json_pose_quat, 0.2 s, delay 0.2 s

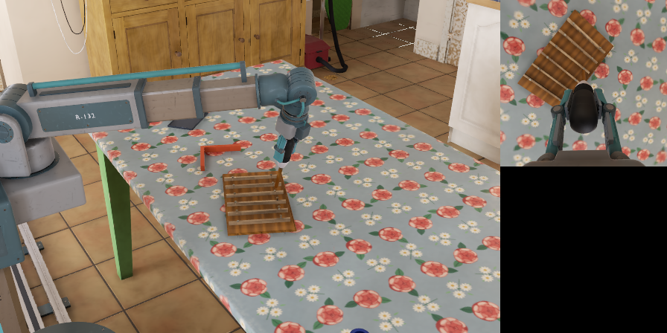R 649 -262 178, 5 35 -93, 96 24 15, 36. Base. Camera -124 -1386 914, 44 75 -50, 86 -52 -2
{"arm": {"position": [0.649, -0.262, 0.178], "rotation": [0.087, -0.594, -0.784, -0.160], "gripper": 0.036}, "base": [0.000, 0.000, 0.000]}

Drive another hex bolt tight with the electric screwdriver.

{"arm": {"position": [0.650, -0.254, 0.193], "rotation": [0.023, -0.602, -0.796, -0.048], "gripper": 0.020}}
